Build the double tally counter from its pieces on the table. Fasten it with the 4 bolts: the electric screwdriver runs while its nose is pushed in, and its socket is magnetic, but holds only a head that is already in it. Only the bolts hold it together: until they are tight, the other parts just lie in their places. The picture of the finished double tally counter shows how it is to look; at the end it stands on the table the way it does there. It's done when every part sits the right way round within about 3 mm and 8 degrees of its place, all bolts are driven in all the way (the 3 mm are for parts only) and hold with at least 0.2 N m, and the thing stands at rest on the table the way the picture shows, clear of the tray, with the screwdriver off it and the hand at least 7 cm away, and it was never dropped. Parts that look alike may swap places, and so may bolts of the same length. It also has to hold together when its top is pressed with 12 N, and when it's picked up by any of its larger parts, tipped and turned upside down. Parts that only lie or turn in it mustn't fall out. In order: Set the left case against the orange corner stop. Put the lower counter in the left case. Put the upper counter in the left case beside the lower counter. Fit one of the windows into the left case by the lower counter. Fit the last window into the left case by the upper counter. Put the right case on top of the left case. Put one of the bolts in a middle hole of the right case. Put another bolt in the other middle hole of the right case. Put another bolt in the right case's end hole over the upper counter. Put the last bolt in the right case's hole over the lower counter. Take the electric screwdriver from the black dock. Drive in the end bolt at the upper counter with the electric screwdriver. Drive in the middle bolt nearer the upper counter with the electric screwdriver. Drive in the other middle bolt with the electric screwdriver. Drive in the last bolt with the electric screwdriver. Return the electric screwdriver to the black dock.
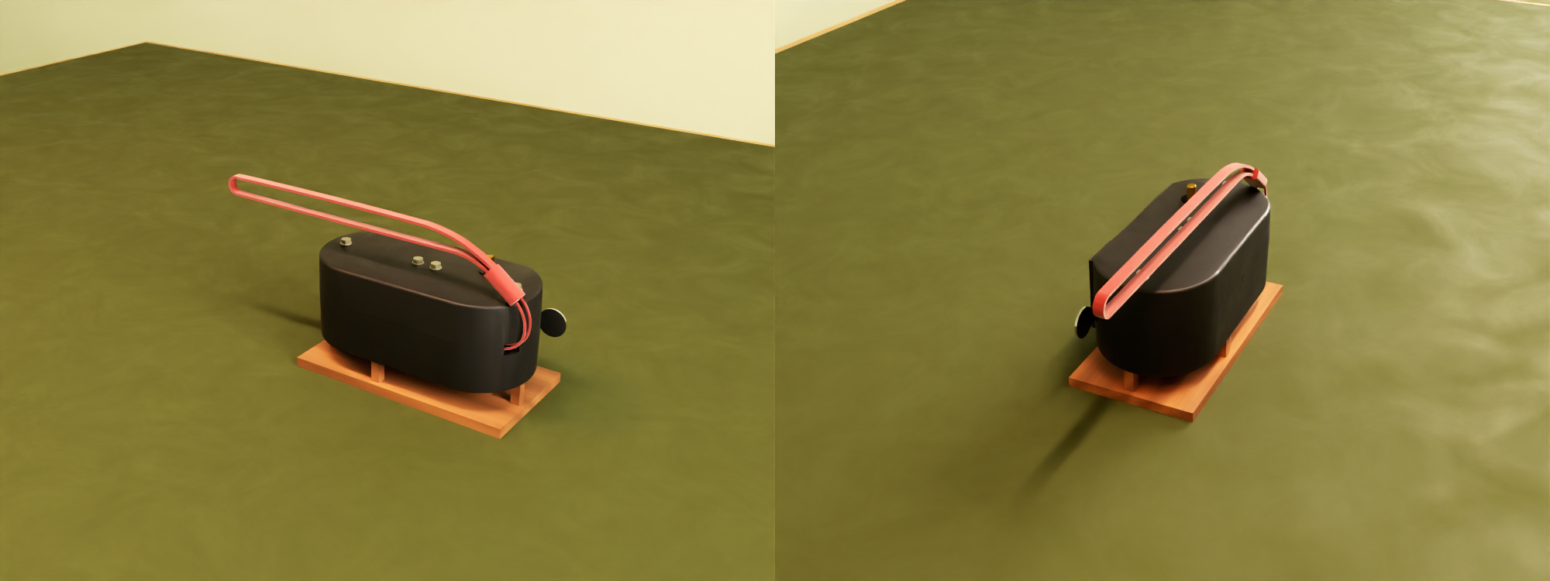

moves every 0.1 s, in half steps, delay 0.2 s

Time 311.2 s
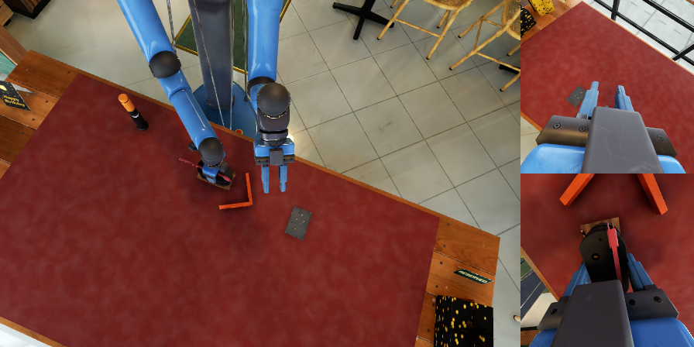C572 R478772338500600501464501407066e437703406 L524683298508567426401500489033e517707391

R502500500
hold
hold
hold
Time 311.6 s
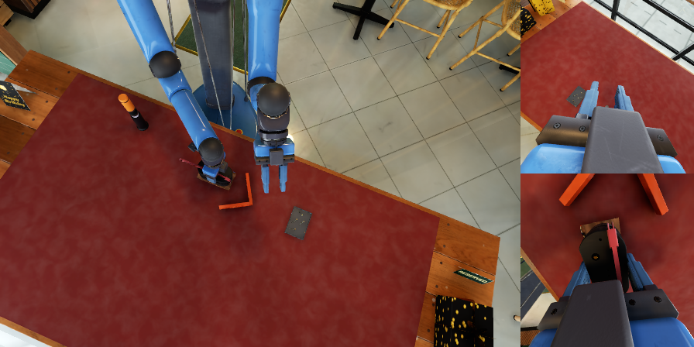C572 R478772338500600501464501407066e437703406 L524683298508567426401500489033e517707391

hold
R498500500
R498502500
hold
R500502500
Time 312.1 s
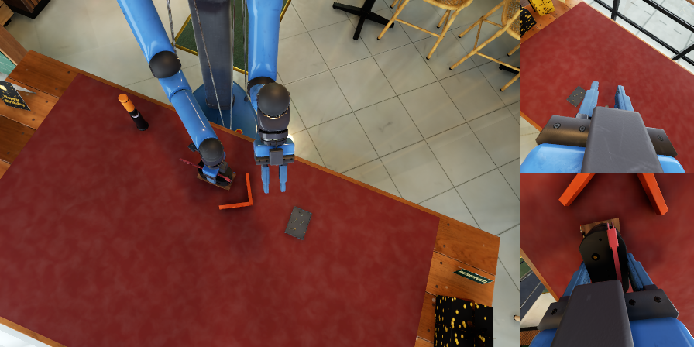C572 R478772337500600501464501407066e437703406 L524683298508567426401500489033e517707391

R500502502
R500502502
R500502502
R500502502
